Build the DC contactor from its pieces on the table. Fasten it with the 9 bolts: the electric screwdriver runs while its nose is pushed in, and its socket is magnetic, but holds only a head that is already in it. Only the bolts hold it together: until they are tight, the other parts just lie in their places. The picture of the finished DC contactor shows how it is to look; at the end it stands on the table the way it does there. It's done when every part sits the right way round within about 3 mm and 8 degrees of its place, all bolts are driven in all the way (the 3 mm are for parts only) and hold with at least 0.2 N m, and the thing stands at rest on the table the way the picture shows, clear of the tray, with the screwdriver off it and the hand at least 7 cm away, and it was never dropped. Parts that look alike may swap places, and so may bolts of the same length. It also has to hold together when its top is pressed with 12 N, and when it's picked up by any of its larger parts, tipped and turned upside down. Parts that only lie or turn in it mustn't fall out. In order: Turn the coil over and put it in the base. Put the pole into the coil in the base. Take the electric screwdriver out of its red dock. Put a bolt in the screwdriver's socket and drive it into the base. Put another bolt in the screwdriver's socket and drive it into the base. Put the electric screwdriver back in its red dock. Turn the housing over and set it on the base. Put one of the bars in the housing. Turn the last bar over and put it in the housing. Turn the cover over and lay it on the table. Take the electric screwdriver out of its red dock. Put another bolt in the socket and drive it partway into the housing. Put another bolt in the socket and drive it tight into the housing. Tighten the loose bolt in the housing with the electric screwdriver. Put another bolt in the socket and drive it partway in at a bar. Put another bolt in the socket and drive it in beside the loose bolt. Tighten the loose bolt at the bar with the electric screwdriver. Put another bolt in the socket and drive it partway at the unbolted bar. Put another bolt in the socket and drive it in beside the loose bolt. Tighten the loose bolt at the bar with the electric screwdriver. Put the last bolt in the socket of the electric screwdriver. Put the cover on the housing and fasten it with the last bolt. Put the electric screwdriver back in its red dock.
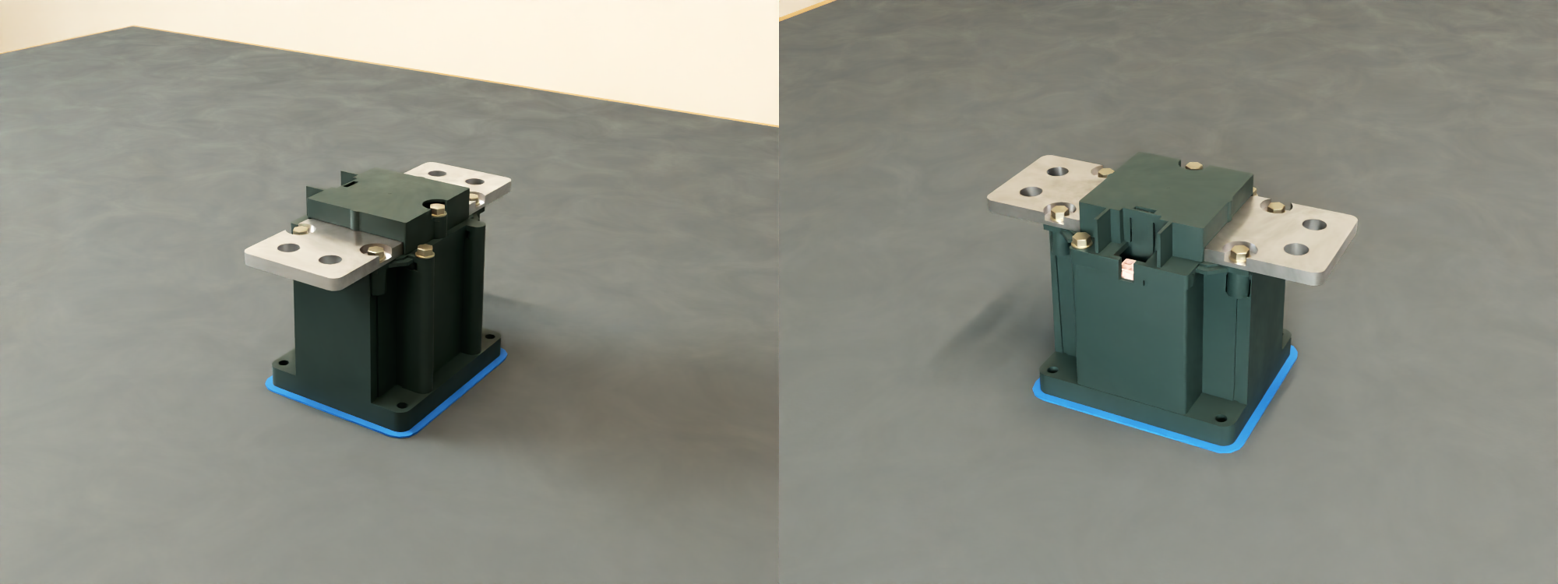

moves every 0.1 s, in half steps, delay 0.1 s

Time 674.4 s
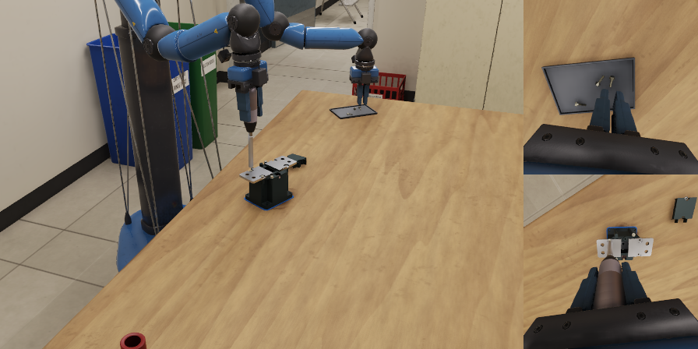C528 R490626564506600496562500579035e429593617 L587678726501600500600499502010e508607727

hold
hold
hold
hold
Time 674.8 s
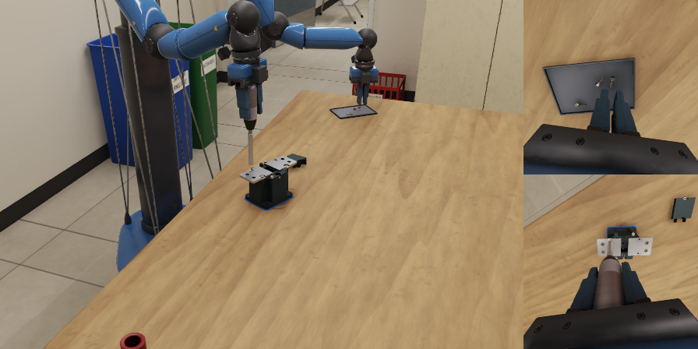C528 R490625564506600496562500579035e429592617 L587678726501600500600499502010e508607727

R499496502
hold
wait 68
L499506502
L499512504
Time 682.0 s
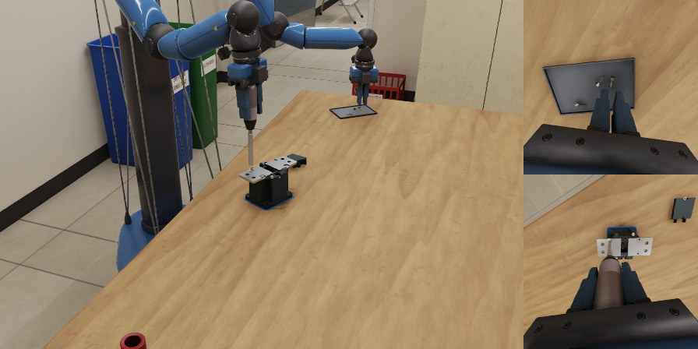C528 R490625564505600496562500579035e429592617 L587678726501600500600499502010e508607727

L498518507
L498522507
L497524505
L499520504
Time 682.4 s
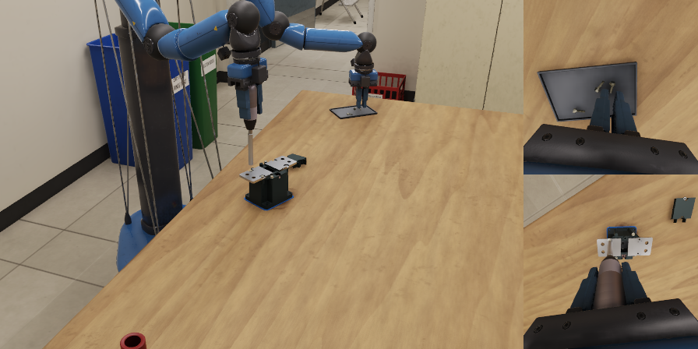C528 R490625564505600496562500579035e429592617 L587683727501600500600499502010e509607727

L501510502
L499504502
L501500502
hold
